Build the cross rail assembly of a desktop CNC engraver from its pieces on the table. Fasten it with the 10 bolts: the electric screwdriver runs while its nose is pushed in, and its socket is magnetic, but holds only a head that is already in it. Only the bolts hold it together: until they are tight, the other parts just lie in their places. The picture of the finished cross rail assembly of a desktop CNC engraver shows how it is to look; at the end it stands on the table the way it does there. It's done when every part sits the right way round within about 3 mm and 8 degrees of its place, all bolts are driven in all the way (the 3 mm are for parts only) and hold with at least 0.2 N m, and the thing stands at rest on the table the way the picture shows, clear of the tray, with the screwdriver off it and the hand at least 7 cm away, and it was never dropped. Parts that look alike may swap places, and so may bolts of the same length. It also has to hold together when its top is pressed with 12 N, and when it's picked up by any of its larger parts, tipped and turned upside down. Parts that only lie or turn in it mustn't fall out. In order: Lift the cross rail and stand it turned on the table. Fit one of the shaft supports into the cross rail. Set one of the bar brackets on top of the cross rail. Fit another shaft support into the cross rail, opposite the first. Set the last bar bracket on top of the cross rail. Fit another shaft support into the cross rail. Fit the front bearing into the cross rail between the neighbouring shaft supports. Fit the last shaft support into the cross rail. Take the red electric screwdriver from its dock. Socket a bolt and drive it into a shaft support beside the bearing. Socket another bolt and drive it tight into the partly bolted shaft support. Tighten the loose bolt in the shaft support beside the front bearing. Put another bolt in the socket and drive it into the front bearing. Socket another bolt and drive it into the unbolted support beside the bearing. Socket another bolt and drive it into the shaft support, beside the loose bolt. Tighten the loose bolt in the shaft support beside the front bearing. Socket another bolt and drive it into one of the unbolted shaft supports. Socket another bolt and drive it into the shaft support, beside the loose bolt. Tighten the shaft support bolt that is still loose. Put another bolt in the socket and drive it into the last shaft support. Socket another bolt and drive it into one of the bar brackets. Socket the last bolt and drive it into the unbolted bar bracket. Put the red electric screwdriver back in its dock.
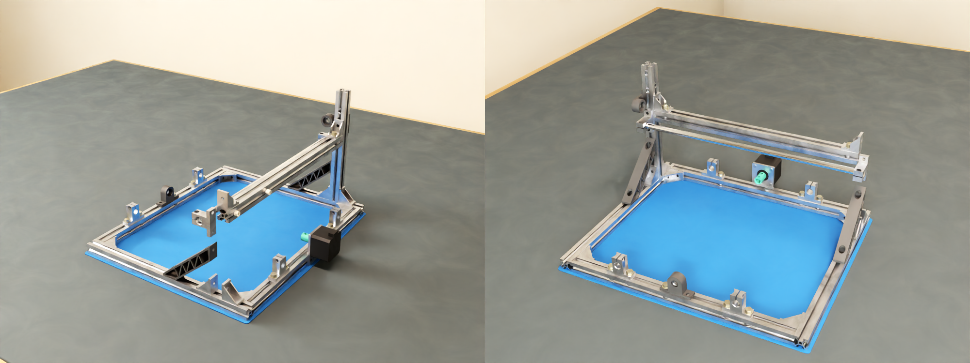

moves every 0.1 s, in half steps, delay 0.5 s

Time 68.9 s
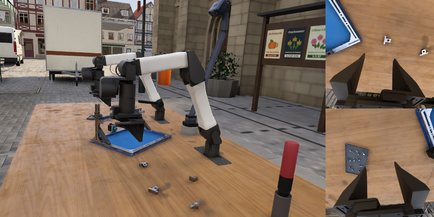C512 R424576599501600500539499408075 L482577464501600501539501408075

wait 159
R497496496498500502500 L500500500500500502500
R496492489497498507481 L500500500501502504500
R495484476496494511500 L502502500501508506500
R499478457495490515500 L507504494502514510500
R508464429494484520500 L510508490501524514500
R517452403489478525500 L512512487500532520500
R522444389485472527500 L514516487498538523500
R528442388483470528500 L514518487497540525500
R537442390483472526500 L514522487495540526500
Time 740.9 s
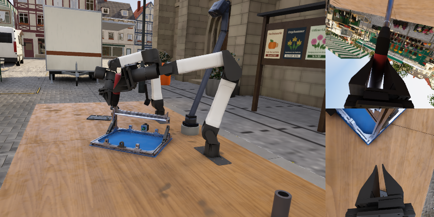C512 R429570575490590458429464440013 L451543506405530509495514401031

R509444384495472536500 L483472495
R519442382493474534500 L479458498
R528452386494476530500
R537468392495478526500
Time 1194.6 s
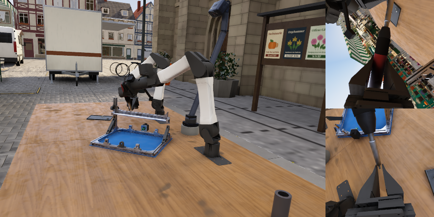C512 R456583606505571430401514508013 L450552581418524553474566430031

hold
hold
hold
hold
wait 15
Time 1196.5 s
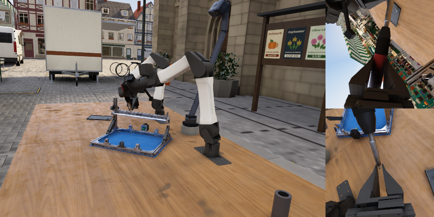C512 R456583606505571430401514508013 L450552581418524553474566430031

hold
hold
hold
hold
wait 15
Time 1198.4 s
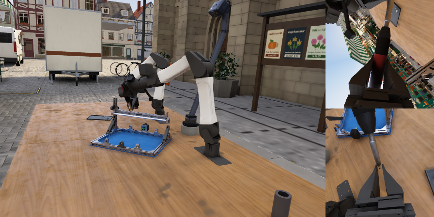C512 R456583606505571430401514508013 L450552581418524553474566430031

hold
L495416505
R500500498 L496410503
L496402501
L495392497519502523500
L494384491517504523500
L493378485515504525500
R498502498500500502500 L498386480511506524500
R500502498502498502500 L506400480505510525500
R501502494505494503500 L516408480499514527500
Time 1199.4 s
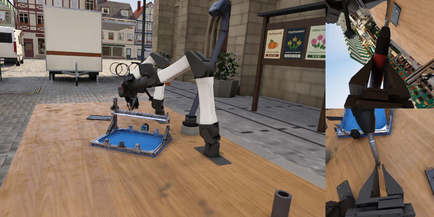C512 R456583606505571430401514507013 L450552581418524553474566430031

R502502487507488507500 L524410479495520527500
R503502477511480512500 L536416474489524529500
R506504470513472516500 L543424473485528527500
R507506464514466518500 L547432470483530528500
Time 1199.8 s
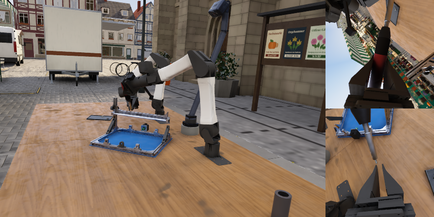C512 R456583606505571430401514507013 L451550577420525554471563428031

R509508462514462520500 L547434470483530528500
R512506459514462520500 L547438468483532528500
R514506458515462522500 L547440468486534529500
R516504456513462522500 L549446468488534529500
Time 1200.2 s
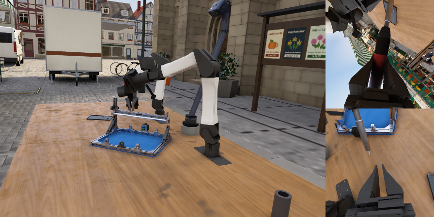C512 R458584602509574434401510498013 L457546573426528561458552426031

R519502455511460524500 L551454469488536529500
R521500453509460525500 L555458470488538529500
R523498451509462525500 L559462470489538529500
R525496450507462525500 L563462471492538530500
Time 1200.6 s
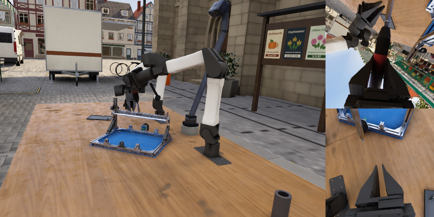C512 R461585595516580442403502476013 L466546567437535569441537428031

R529496449505462525500 L564464473494540530500
R530494449503462526500 L565464477496542531500
R532492449501462526500 L565466479500542531500
R536490446499462527500 L567466476502542532500
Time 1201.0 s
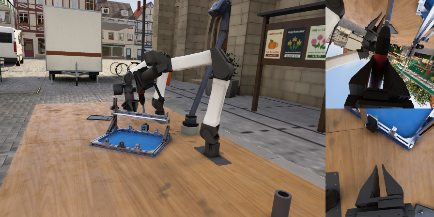C512 R465586587518585451411493454013 L476547561450540577425523439031

R540488445497462527500 L568466474504542532500
R546486444493462528500 L564470475506540531500
R550482443491462526500 L563478479510536529500
R552476445491462526500 L548486486511530524500
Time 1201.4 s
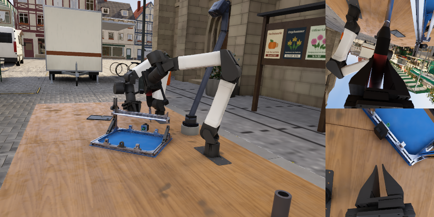C512 R472586579518589458426484435013 L488548555465543583411512456031

R556476446489462525500 L531494494510522520500
R561476449487464525500 L511498502
R566480452484464524500 L499504504
R570488455482466522500 L491502506509506513500
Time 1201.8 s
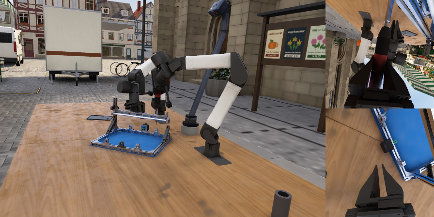C512 R480585570515590460445474421013 L499548550479541589403502477031

R572500463482468520500 L489496506
R564514475483474518500 L487488509
R551528488488482513500
R534528495492488510500
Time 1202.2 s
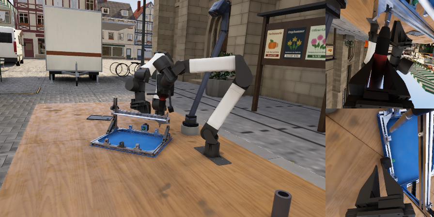C512 R491583562512590458468464413013 L504553548485540590401500484031

R520518498
hold
hold
hold
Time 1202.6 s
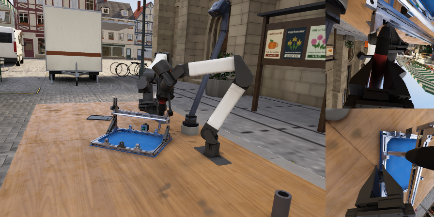C512 R502584557510587452487453413013 L503556548485540590401499484031

hold
L491476508
hold
hold
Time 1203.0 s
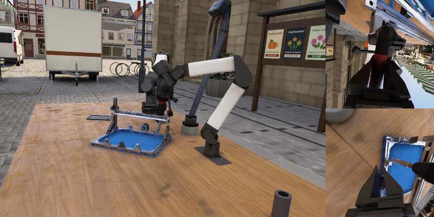C512 R504586556510586451490451413013 L503556548485540590401499484031

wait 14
L493474514
R500498500 L492470520508508511500
R500498498500500500500 L490470520
L489468518
hold
hold
hold
hold
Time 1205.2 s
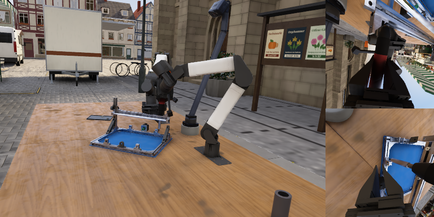C512 R504586556510586451490451413013 L503556549486540591401500485031

hold
hold
hold
hold
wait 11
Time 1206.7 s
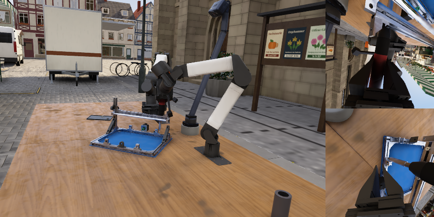C512 R504586556510586451490451413013 L503557549487540591401501485031

L492458512509506516500
L496458509508506521500
L496456509
hold
L496460509
L496462509509506516500
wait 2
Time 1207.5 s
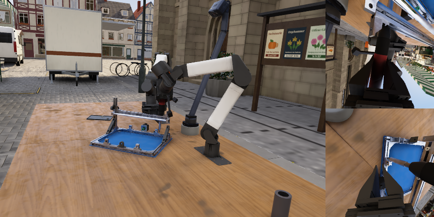C512 R504586556510586451490451413013 L503556549487540591401500485031

hold
hold
hold
hold
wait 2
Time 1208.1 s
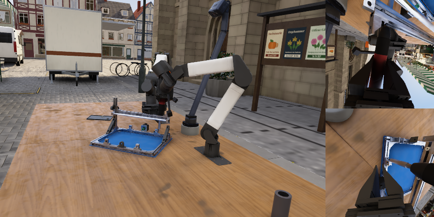C512 R504586556510586451490451413013 L503556549486540591401499486031

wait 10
L496464509
L492474510508506511500
L490482510507506507500
L488486511507506505500
L488486513507504505500
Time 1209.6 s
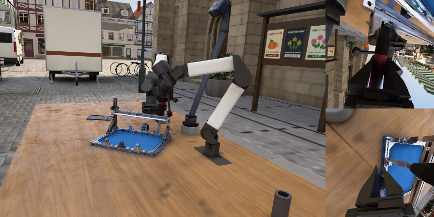C512 R504586556510586451490451413013 L503556549486540591401498485031

L490482510507504507500
L492476510
hold
hold
hold
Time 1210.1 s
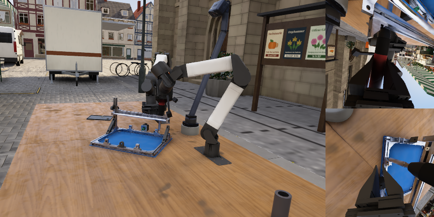C512 R504586556510586451490451413013 L503558549487541590401501486031

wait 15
L494468509509504513500
L495460507509506516500
L495458507
L498458509
hold
hold
hold
hold
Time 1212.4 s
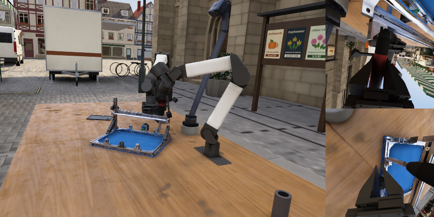C512 R504586556510586451490451413013 L503558549488541590401501486031

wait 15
L495458507509504516500
hold
L495460507509506516500
hold
hold
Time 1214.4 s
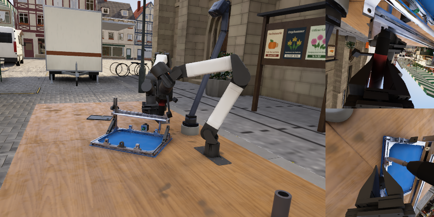C512 R504586556510586451490451413013 L503558549488541590401501486031

hold
hold
hold
hold
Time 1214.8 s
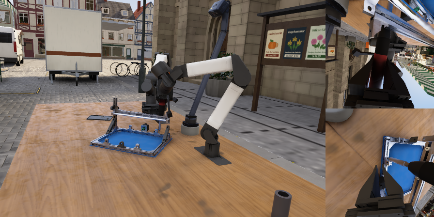C512 R504586556510586451490451413013 L503557549487541590401500486031

hold
hold
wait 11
L490464510
L482468512509504513500
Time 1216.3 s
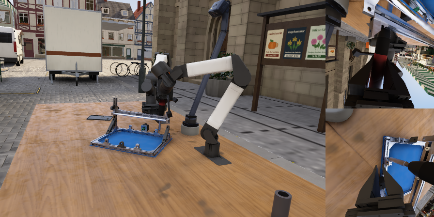C512 R504586556510586451490451413013 L503557549487541590401500486031

L480470512508504511500
hold
hold
hold
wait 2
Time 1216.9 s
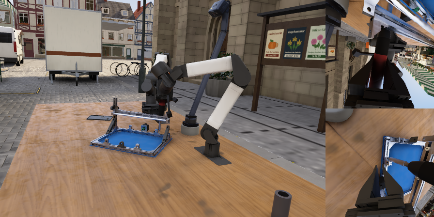C512 R504586556510586451490451413013 L503558549488541590401501486031

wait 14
L486462511509506514500
L489460515509506516500
L493458516
L493458514509506516500
hold
hold
hold
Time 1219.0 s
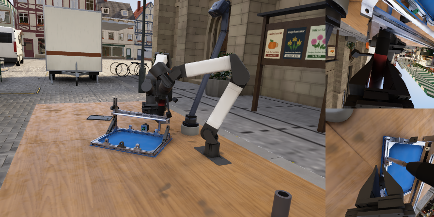C512 R504586556510586451490451413013 L502558549488542590401501487031

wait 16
L494460511
L496460511
L498460511
hold
hold
L496466511509506514500
hold
hold
hold
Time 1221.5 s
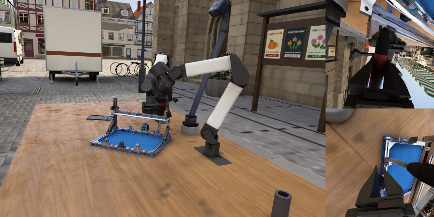C512 R504586556510586451490451413013 L503557549488541590401500487031

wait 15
L494470511509506513500
L492478512508506509500
L490486510507506505500
L488490511507506503500
L490488512
L492482512507504505500
hold
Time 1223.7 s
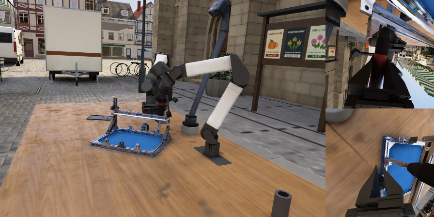C512 R504586556510586451490451413013 L503558549488541590401500487031

hold
hold
hold
hold
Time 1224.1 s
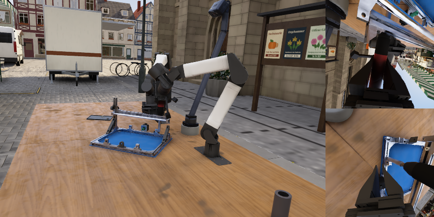C512 R504586556510586451490451413013 L502560549490543590401502487031

hold
hold
hold
hold
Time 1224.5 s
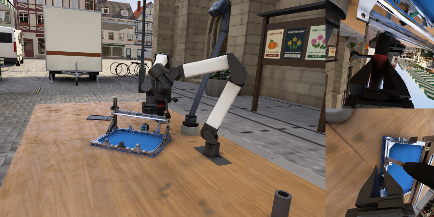C512 R504586556510586451490451413013 L502560549489543590401502487031

hold
hold
hold
hold
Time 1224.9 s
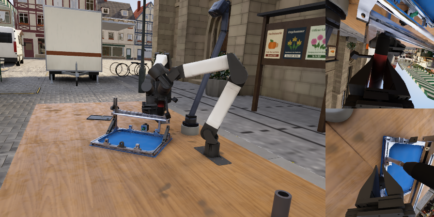C512 R504586556510586450490451413013 L502560549489543590401502487031

hold
hold
hold
hold
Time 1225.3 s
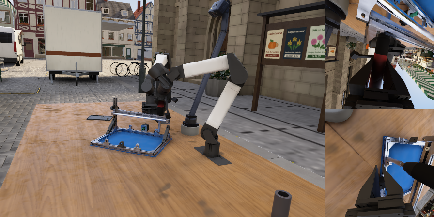C512 R504586556510586450490451413013 L502560549489543590401502487031

hold
hold
hold
hold
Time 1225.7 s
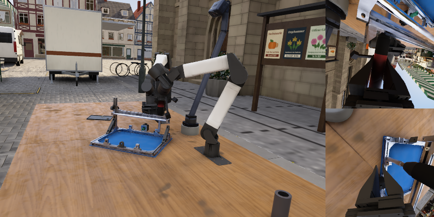C512 R504586556510586450490451413013 L502560549489543590401502487031

hold
L494476509508504509500
L493476507508504511500
L493478507
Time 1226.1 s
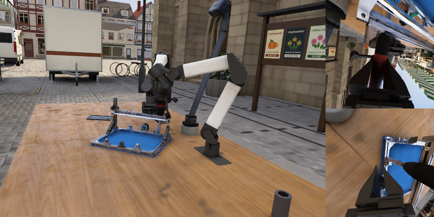C512 R504586556510586450490451413013 L502560549489543590401502487031

L494478509
hold
hold
L493482507
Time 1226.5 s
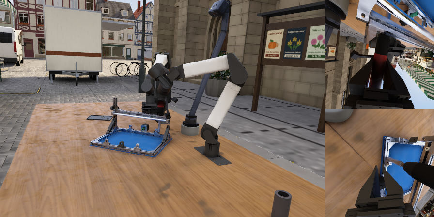C512 R504586556510586450490451413013 L502560549489543590401502487031

L495488505506504507500
L497494505503502505500
L498498502502502502500
L498500500500500502500
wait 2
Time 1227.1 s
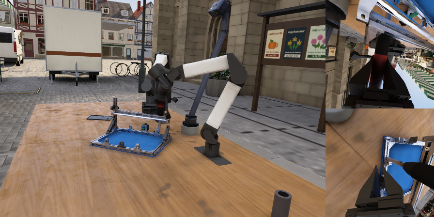C512 R504586556510586450490451413013 L502560549489543590401502487031

hold
hold
hold
hold
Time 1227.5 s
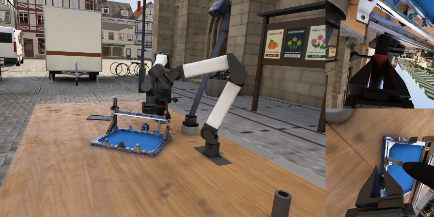C512 R504586556510586450490451413013 L502561549490543590401502488031

hold
hold
hold
hold
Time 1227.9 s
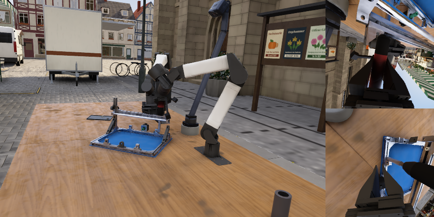C512 R504586556510586450490451413013 L502561549490543590401502487031

hold
hold
hold
hold
hold
hold
hold
hold
hold
L496498503
L495496503503502504500
L493492506503502505500
L495490507504504507500
L493488507
L491486508
L491486508506504509500
hold
L495490505503502505500
L498494502501500504500
L498496500500500502500
hold
L498496502500500502500
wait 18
L498498500
L500506498498498498500
L503518495493498493500
L508538488487494488500
L515558483482492481500
L523574475478490474500
L530584467476490470500
L530584467475490468500
L532580467475490468500
hold
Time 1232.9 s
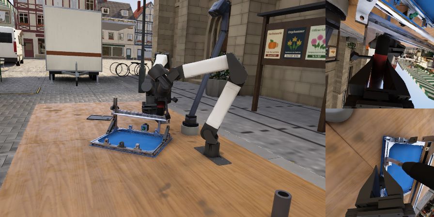C512 R504586556510586450490451413013 L502561550490544589401502488031

L532582469
L531582469
hold
hold
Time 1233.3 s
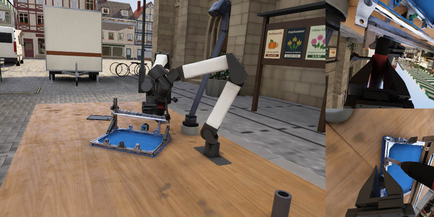C512 R504586556510586450490451413013 L502562549489544589401502487031

hold
hold
hold
hold
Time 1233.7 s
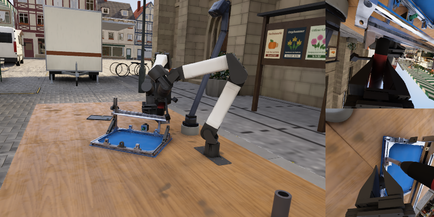C512 R504586556510586450490451413013 L502563549489544589401502487031

hold
hold
hold
hold
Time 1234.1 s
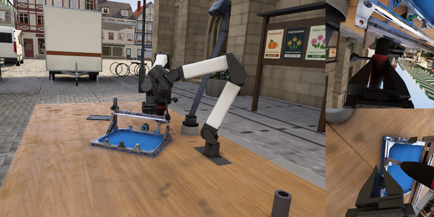C512 R504586556510586450490451413013 L502563549489544589401502487031

L530580467
hold
hold
hold
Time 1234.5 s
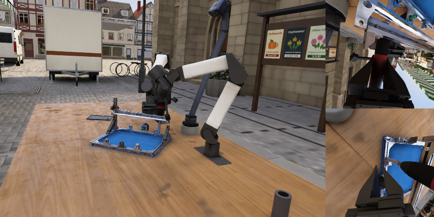C512 R504586556510586450490451413013 L502563549489544589401502487031

hold
L531580469
hold
hold
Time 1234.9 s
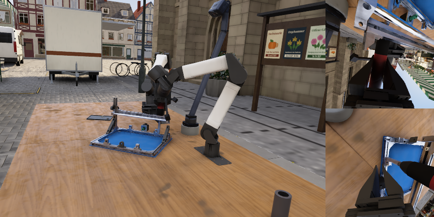C512 R504586556510586450490451413013 L502563549489545589401502487031

L530578467
hold
hold
L532578469
